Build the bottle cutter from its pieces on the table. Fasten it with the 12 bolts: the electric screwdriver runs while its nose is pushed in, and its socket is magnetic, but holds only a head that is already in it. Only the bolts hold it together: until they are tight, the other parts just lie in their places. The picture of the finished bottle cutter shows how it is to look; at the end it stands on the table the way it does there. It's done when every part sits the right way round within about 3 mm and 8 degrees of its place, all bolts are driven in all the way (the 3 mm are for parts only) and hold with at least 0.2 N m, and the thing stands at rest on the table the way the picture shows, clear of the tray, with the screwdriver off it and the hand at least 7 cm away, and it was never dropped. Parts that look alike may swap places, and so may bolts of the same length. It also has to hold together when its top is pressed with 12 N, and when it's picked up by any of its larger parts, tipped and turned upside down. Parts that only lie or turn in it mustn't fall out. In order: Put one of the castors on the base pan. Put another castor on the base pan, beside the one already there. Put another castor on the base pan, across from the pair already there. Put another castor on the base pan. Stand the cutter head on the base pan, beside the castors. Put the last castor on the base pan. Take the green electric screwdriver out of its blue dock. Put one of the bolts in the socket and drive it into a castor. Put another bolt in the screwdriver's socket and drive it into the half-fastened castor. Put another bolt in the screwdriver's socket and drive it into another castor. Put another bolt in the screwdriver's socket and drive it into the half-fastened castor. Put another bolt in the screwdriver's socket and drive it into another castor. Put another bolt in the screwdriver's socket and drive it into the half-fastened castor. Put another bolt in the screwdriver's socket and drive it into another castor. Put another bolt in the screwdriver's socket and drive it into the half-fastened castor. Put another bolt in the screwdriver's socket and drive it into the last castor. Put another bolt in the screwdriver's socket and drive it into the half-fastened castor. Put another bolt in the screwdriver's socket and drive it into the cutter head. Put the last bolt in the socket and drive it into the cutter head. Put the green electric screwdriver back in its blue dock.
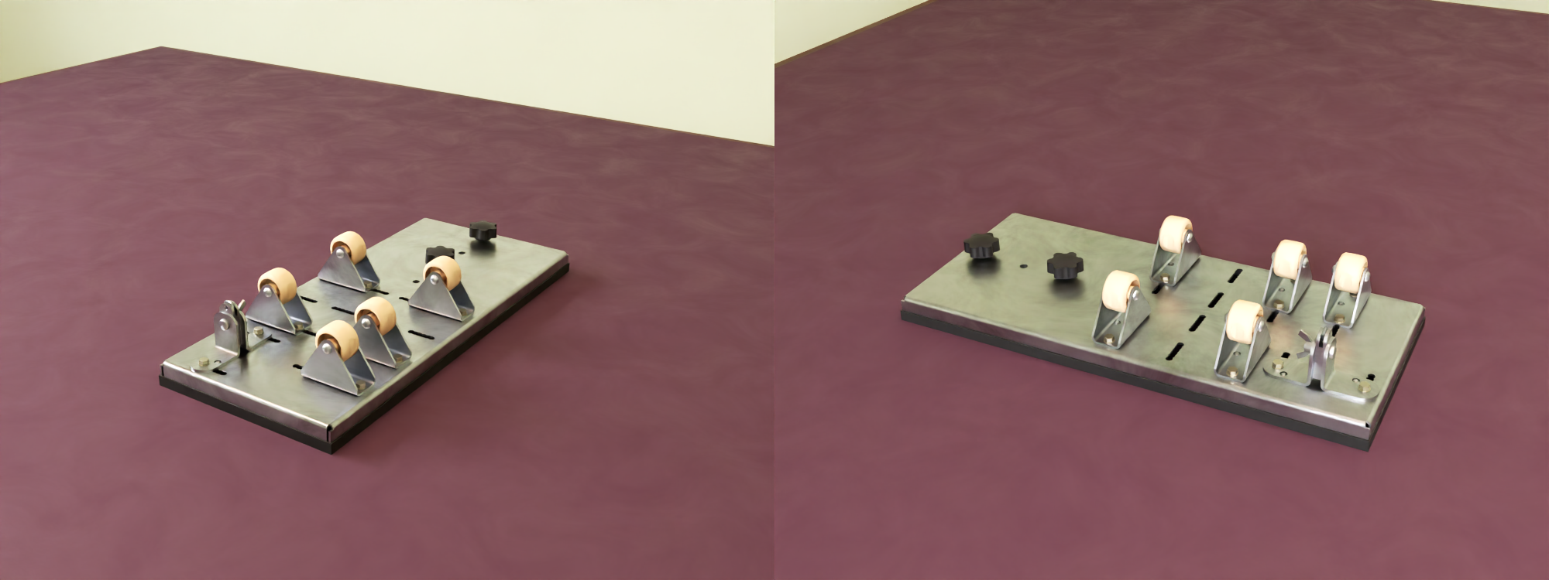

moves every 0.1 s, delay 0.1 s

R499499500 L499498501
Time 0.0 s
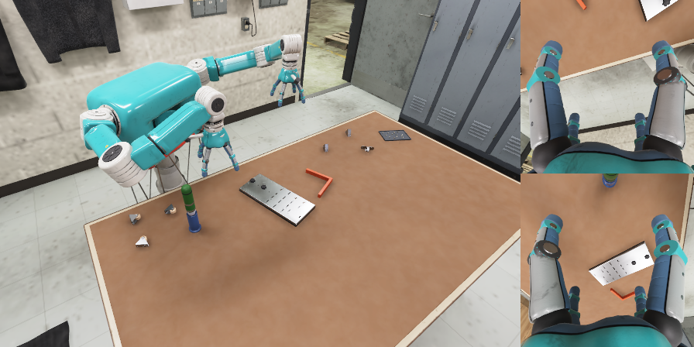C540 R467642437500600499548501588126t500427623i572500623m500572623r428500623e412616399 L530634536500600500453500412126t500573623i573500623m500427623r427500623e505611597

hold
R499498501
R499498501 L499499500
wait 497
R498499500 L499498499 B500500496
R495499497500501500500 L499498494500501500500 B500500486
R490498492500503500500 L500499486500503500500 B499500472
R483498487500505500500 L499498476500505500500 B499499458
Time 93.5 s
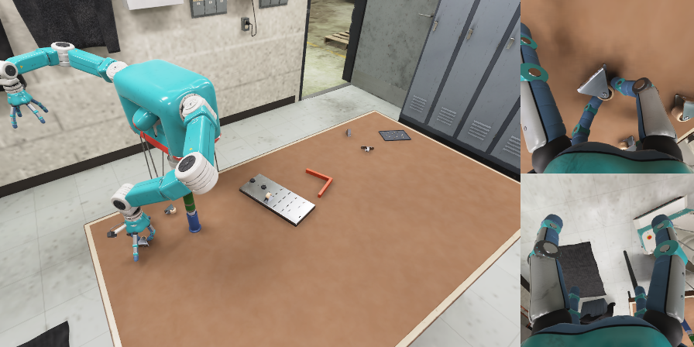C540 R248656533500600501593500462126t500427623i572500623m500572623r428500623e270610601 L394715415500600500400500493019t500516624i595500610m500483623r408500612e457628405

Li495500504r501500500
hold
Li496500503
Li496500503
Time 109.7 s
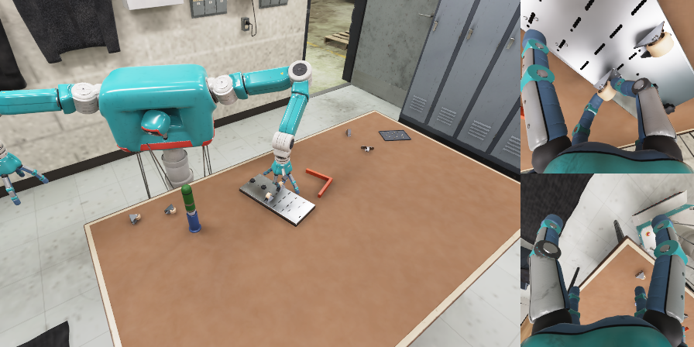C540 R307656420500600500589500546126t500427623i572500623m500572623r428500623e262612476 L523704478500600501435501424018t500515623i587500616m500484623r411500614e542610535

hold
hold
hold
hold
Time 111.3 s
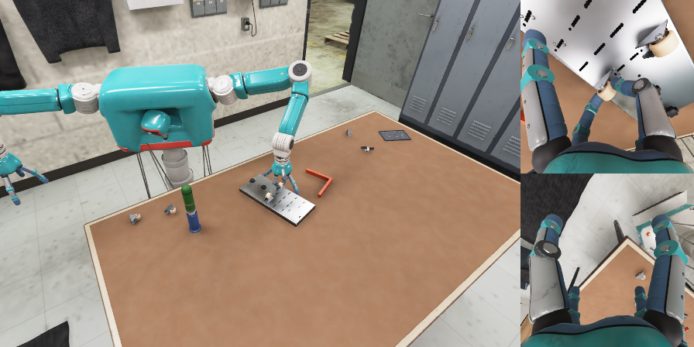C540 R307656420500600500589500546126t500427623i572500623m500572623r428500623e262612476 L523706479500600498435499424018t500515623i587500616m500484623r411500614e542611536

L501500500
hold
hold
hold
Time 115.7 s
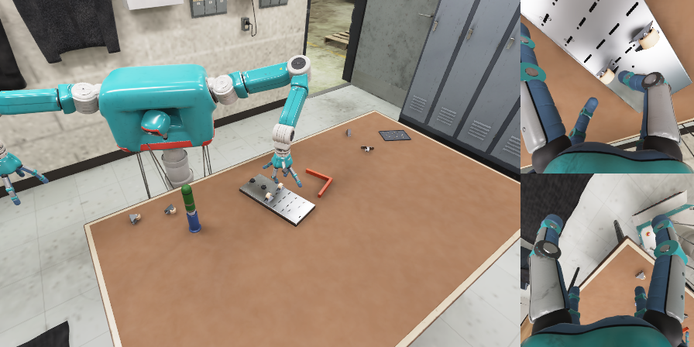C540 R307656420500600500589500546126t500427623i572500623m500572623r428500623e262612476 L523697479500600498435499424042t500528624i596500608m500472623r408500612e541607540

hold
hold
hold
hold
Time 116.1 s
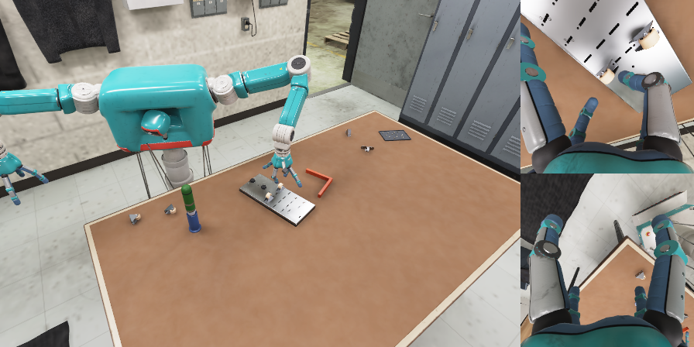C540 R307656420500600500589500546126t500427623i572500623m500572623r428500623e262612476 L523697479500600498435499424042t500528624i596500608m500472623r408500612e541607540

hold
hold
hold
hold
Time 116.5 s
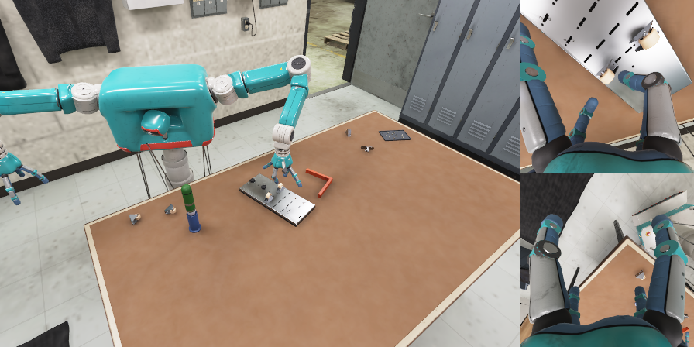C540 R307656420500600500589500546126t500427623i572500623m500572623r428500623e262612476 L523697479500600498435499424042t500528624i596500608m500472623r408500612e541607540

hold
hold
hold
hold
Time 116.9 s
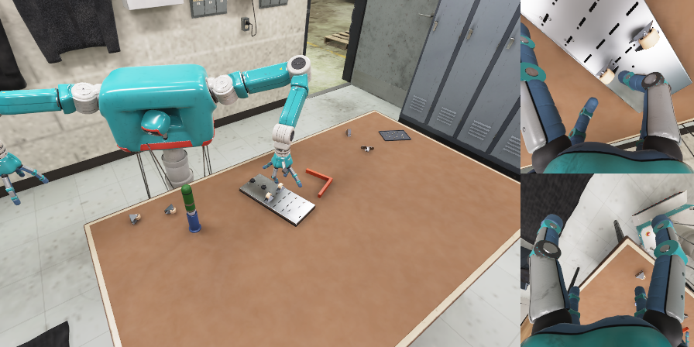C540 R307656420500600500589500546126t500427623i572500623m500572623r428500623e262612476 L523697479500600498435499424042t500528624i596500608m500472623r408500612e541607540

hold
hold
hold
hold
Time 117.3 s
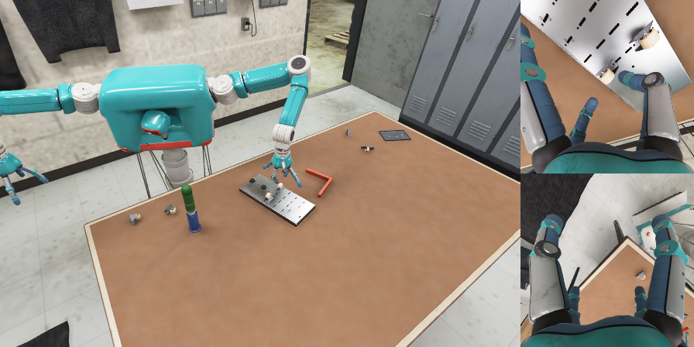C540 R307656420500600500589500546126t500427623i572500623m500572623r428500623e262612476 L523697479500600498435499424042t500528624i596500608m500472623r408500612e541607540

hold
hold
hold
hold
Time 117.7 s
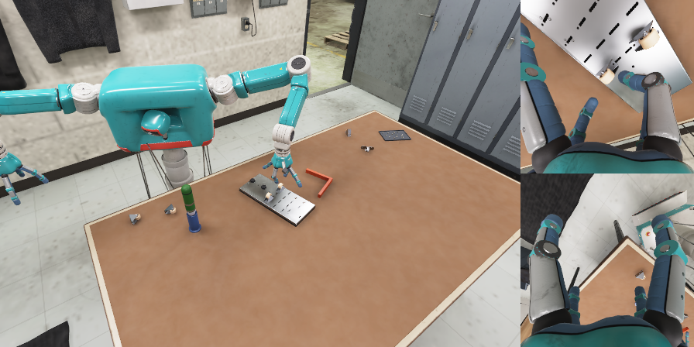C540 R307656420500600500589500546126t500427623i572500623m500572623r428500623e262612476 L523697479500600498435499424042t500528624i596500608m500472623r408500612e541607540

hold
hold
hold
hold
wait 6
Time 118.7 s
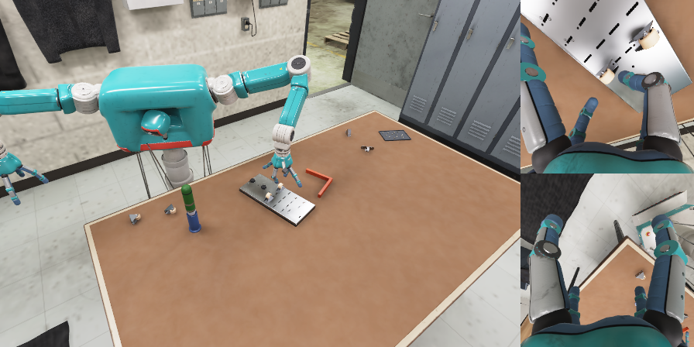C540 R307656420500600500589500546126t500427623i572500623m500572623r428500623e262612476 L523697479500600498435499424042t500528624i596500608m500472623r408500612e541607540

Ri503500499r497500499
Ri510500495r490500495
Ri517500491r483500491
Ri514500492r486500492
Ri511500493r489500493
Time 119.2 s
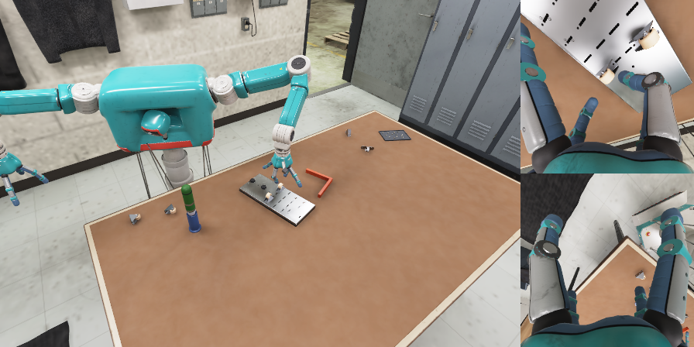C540 R307656420500600500589500546126t500427623i584500618m500572623r416500618e262612476 L523697479500600498435499424042t500528624i596500608m500472623r408500612e541607540

Ri507500494r493500494
Ri507500494r493500494
Ri504500497r496500497
Ri505500496r495500496
Ri503500497r497500497
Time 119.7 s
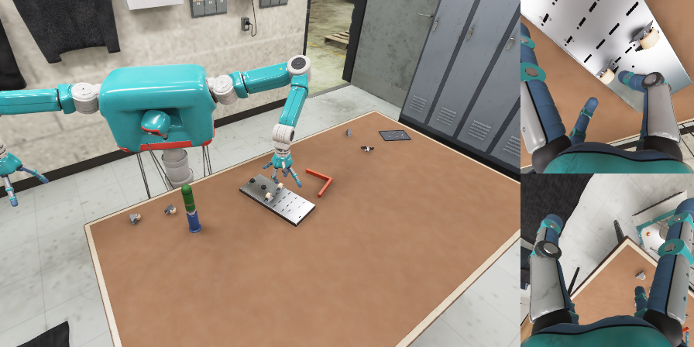C540 R307656420500600500589500546126t500427623i592500612m500572623r408500612e262612476 L523697479500600498435499424042t500528624i596500608m500472623r408500612e541607540

Ri502500498r498500498
Rt500502500m500499500
R505502502500496500500t500510500m500490500
R512507504500491500500t500512500m500488500
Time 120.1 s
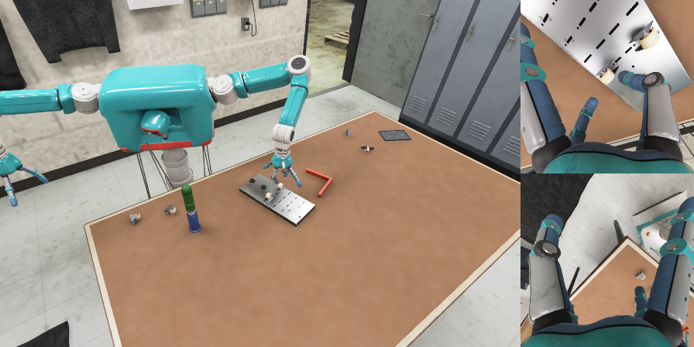C540 R307656420500600500589500546126t500428623i593500611m500572623r407500611e262612476 L523697479500600498435499424042t500528624i596500608m500472623r408500612e541607540

R522514507500485500500t500511500m500489500
R530519509500479500500t500508499m500490499
R536524510500475500500t500506500m500489500
R538527510500473500500t500505500m500489500
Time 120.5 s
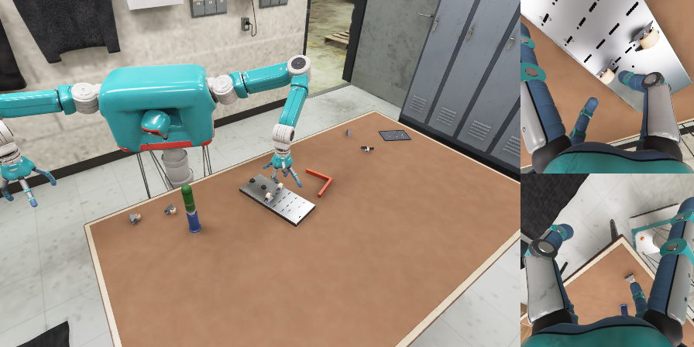C540 R316662423499600500577500564104t500441623i593500611m500559624r407500611e264615473 L523697479500600498435499424042t500528624i596500608m500472623r408500612e541607540

R539527511500472500500t500505500m500488500
R540526511499471499500t500507500m500489500
R539526511500472499500t500508500m500489500
R539526511500472500500t500508500m500488500
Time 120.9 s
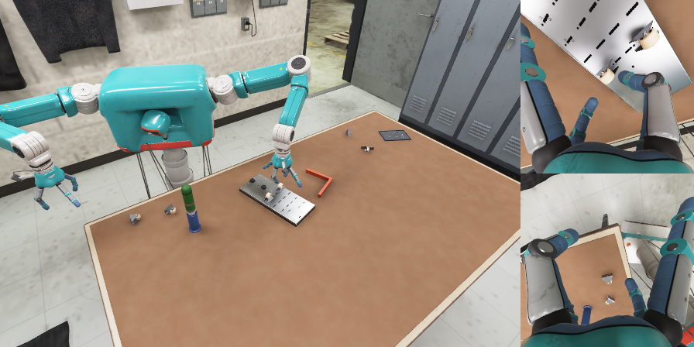C540 R333675427499600500544500590084t500448623i594500611m500545623r406500611e270623464 L523697479500600498435499424042t500528624i596500608m500472623r408500612e541607540

R540526511500472500500t500508500m500488500
R540526511500472500500t500507500m500488500
R540527511499472499500t500511500m500494500
R539526511499472499500t500512500m500495500e531518482
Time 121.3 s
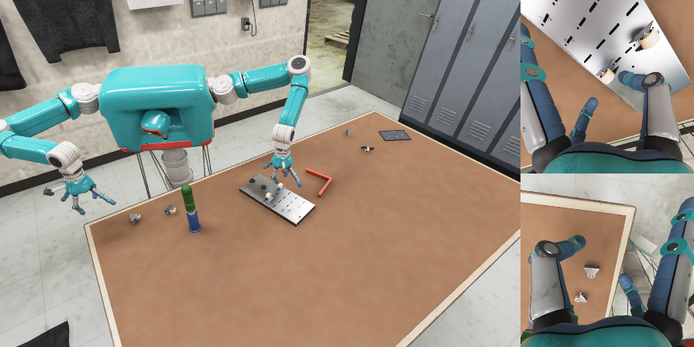C540 R350687432499600500503500600061t500458623i594500611m500532624r406500611e281632454 L523697479500600498435499424042t500528624i596500608m500472623r408500612e541607540

R538525511500473500500t500512500 Le499498500
R537524510500473500500t500506498m500489496
R531521508500478500500t500515494i499500500m500475489r501500500
R523517507500483499500t500501500i503500497m500501500r497500497
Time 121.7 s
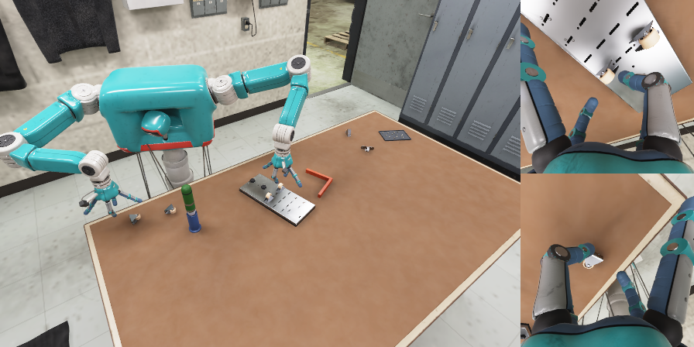C540 R367699436499600500462500593042t500471623i594500611m500526623r406500611e296640447 L523696478500600498435499424042t500528624i596500608m500472623r408500612e541606540

R514512504499490499500t500499502
R506509502499496500500i502500498r496500496
R502505501500499500500i502500498r498500498
R500503501i502500498r498500498
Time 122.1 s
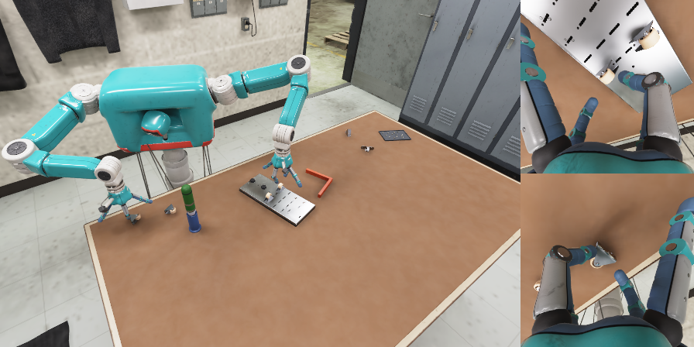C540 R374705438499600499447500585039t500473623i593500611m500525622r407500611e302644445 L523697479500600498435499424042t500528624i596500608m500472623r408500612e541606540

Ri502500498r498500498
Ri502500498r498500498
hold
Rr498500498
Ri504500497
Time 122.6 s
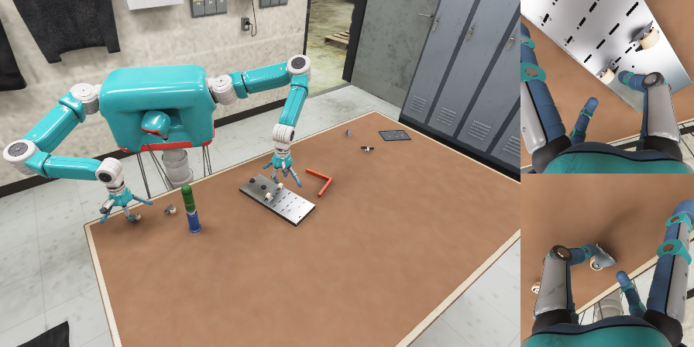C540 R374707438500600500447500585042t500472623i590500614m500527623r409500613e302645446 L523697479500600498435499424042t500528624i596500608m500472623r408500612e541607540

hold
Rr496500497
Ri503500497
Ri503500497
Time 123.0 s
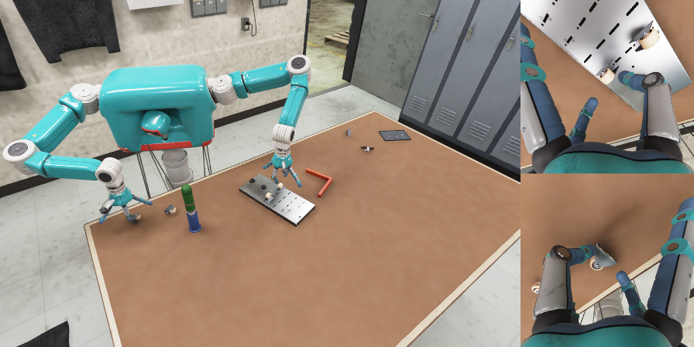C540 R374707438500600500447500585042t500472623i593500611m500527623r409500613e302645446 L523697479500600498435499424042t500528624i596500608m500472623r408500612e541607540

R501499501t500502499m500499500r496500496
R506502505t500501499i502500498r497500497
R510505510t500501500r497500497
R512506511r498500498
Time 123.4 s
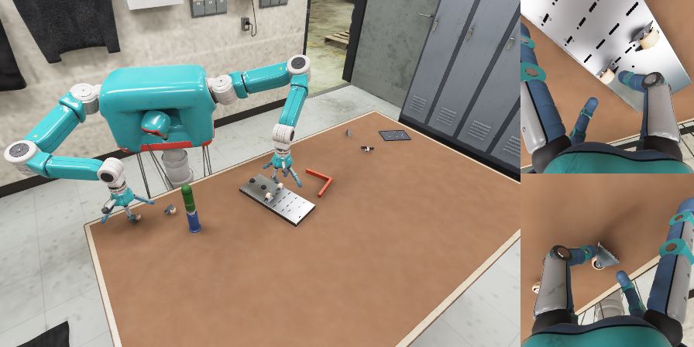C540 R375708439500600500447500585040t500473623i592500612m500526623r407500611e303646445 L523697479500600498435499424042t500528624i596500608m500472623r408500612e541607540

R511507510i502500498
R508509507i502500498
R504510504i502500498r498500498
R501509502
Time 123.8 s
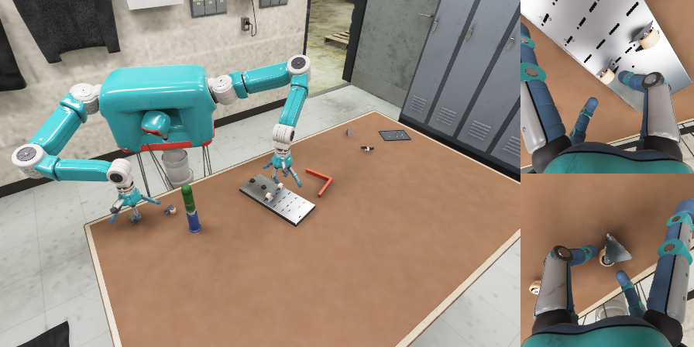C540 R379712442500600500447500585040t500474623i591500613m500526623r408500612e307649445 L523697479500600498435499424042t500528624i596500608m500472623r408500612e541607540

R500507501r498500498
R500504500r496500496
R500501500
hold
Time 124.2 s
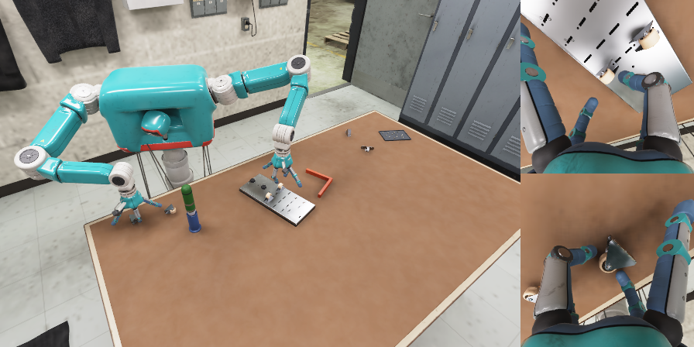C540 R379715443499600500447500585040t500474623i590500614m500526623r409500613e308651446 L523697479500600498435499424042t500528624i596500608m500472623r408500612e541607540

R500499501t500504500i506500495m500497500
Rt500505500m500496500
Rt500505500m500496500
Rt500505500i503500497m500496500
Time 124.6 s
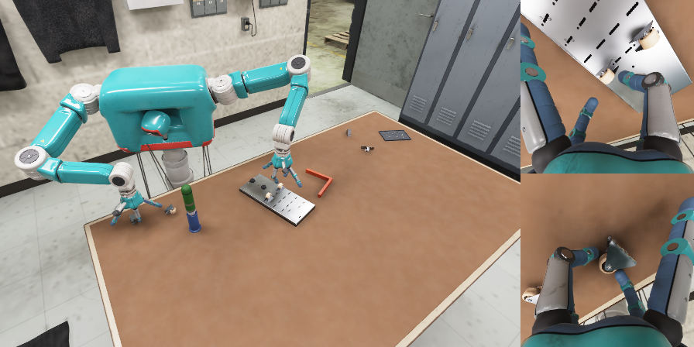C540 R379716443500600500447500585033t500477623i594500610m500524623r408500612e308651446 L523697479500600498435499424042t500528624i596500608m500472623r408500612e541607540

Rt500505500m500496500
Rt500505500m500496500
Rt500505500m500496500
Rt500505500m500496500
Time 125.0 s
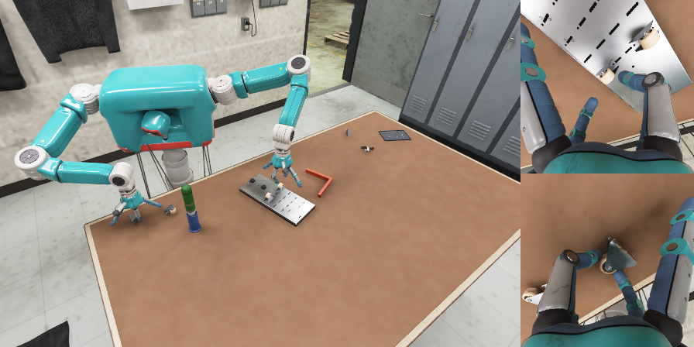C540 R380716443500600500447500585024t500483623i593500611m500520623r408500612e308651446 L523697479500600498435499424042t500528624i596500608m500472623r408500612e541607540

Rt500505500m500496500
Rt500501499m500499499
Rt500504497i502500498m500495497r497500497
Ri500500499r499500499
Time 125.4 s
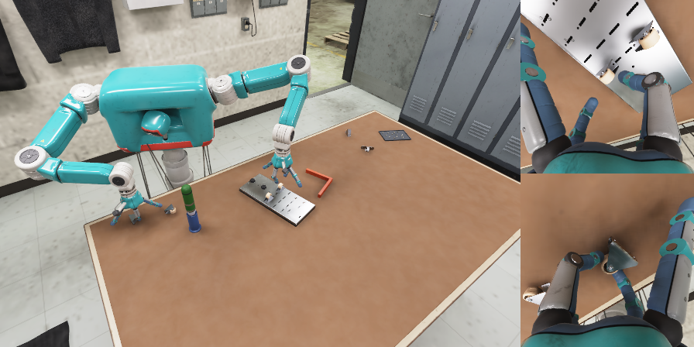C540 R380715443500600500447500585020t500485624i593500611m500518623r408500612e308651446 L523697479500600498435499424042t500528624i596500608m500472623r408500612e541607540

Rt500505498i499500501m500494498
Rt500504499r500500499
hold
Ri500500499r499500499
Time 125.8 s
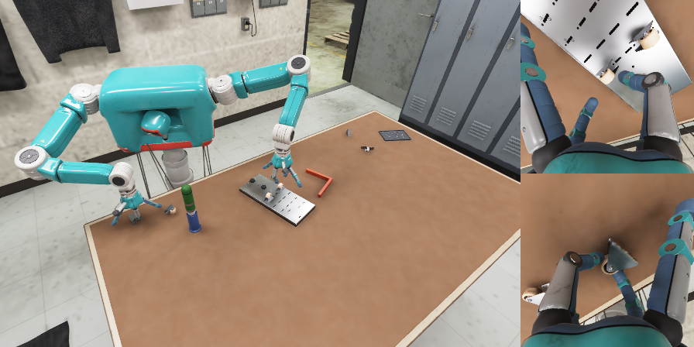C540 R380716443500600500447500585019t500486623i591500613m500518623r411500614e308651446 L523697479500600498435499424042t500528624i596500608m500472623r408500612e541607540

Ri499500500
hold
Ri496500503
Ri497500502
Ri497500502
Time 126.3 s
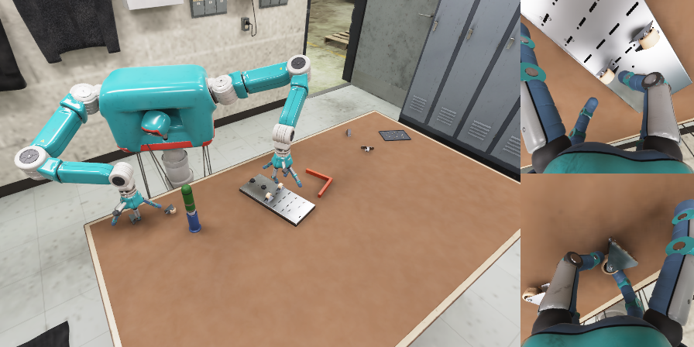C540 R380715443500600500447500585019t500486623i590500613m500518623r412500615e308651446 L523697479500600498435499424042t500528624i596500608m500472623r408500612e541607540

Ri498500501
hold
hold
hold
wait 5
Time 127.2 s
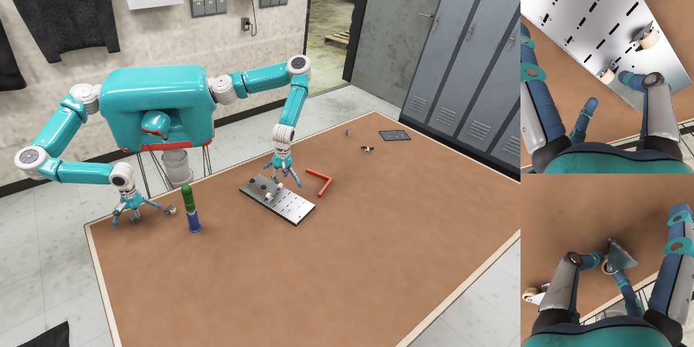C540 R380715443500600500447500585019t500486623i586500616m500518623r412500615e308651446 L523697479500600498435499424042t500528624i596500608m500472623r408500612e541607540

hold
hold
hold
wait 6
R500492500
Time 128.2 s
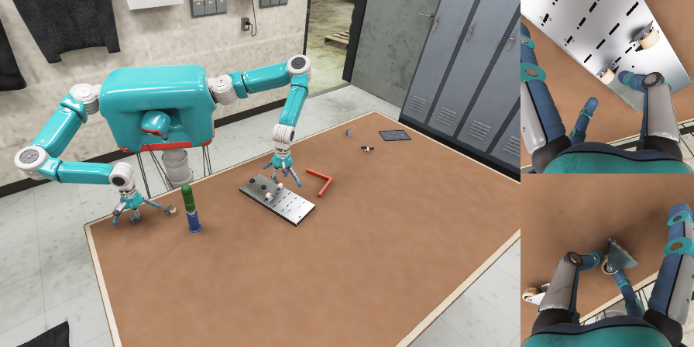C540 R380715443500600500447500585019t500486623i586500616m500518623r412500615e308651446 L523697479500600498435499424042t500528624i596500608m500472623r408500612e541607540

R500482500
R500471501
R500463501
R500458501
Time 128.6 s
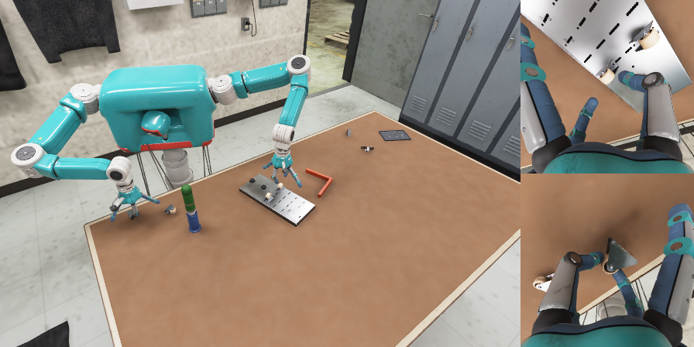C540 R380707443500600500447500585019t500486623i586500616m500518623r412500615e308648445 L523697479500600498435499424042t500528624i596500608m500472623r408500612e541607540

R499457501
R499458500
R500457501
R500457501
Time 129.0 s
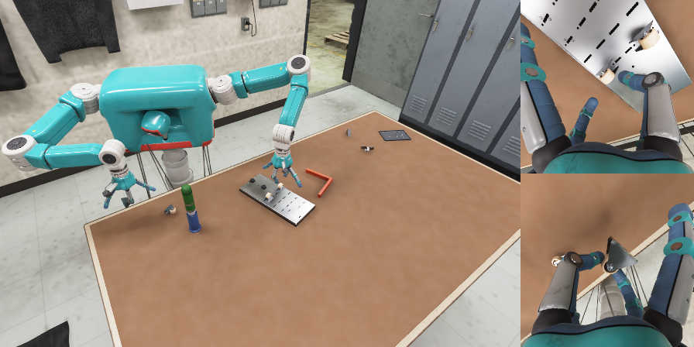C540 R379689443500600499447500585019t500486623i586500616m500518623r412500615e307639443 L523697479500600498435499424042t500528624i596500608m500472623r408500612e541607540

R500457500
R500457500
R499458500
R499460501
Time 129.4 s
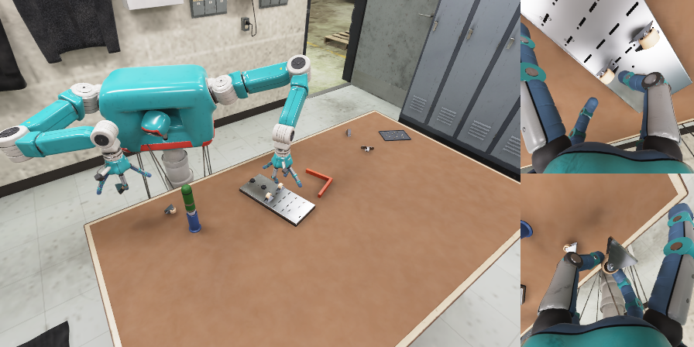C540 R379671443500600499447500585019t500486623i586500616m500518623r412500615e308628441 L523697479500600498435499424042t500528624i596500608m500472623r408500612e541607540

R500465501r498500498e501474501
R500472500e500474502 Le500500500
R500481500e499479502
R499490501
